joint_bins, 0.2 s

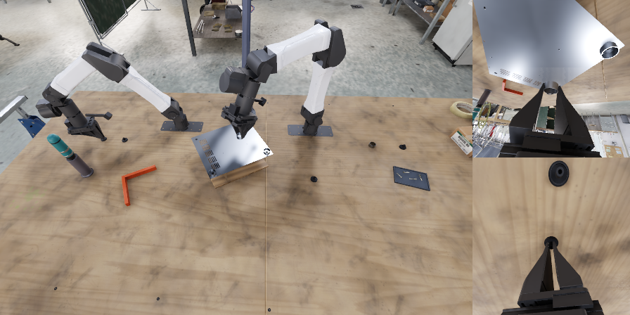R joints -74 33 85 62 88 -1, 164 -647 20, 3 2 -100, 96 29 3, 7. L joints 60 2 97 54 99 16, 248 1 155, 36 -31 -88, 66 75 1, 25. Camera 806 51 719, -62 -8 -78, -8 100 -4

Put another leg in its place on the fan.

128 128 128 128 128 128 9 140 154 98 131 122 116 78
